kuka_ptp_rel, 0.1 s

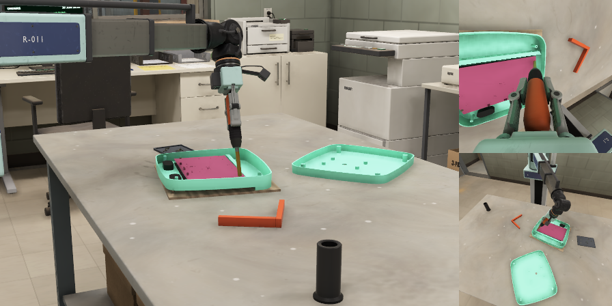R joints -26 87 164 164 -20 -102 -144, 733 251 159, -9 -40 -91, -17 -89 41, 30. Torso joints 675. Base. Camera 56 -1239 473, 40 89 -23, 91 -41 -1

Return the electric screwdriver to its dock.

PTP_REL {A1 0.02, A2 0.15, A3 0.1, A4 0.1, A5 -0.01, A6 -0.15, A7 -0.07}
GRIP(19.9)
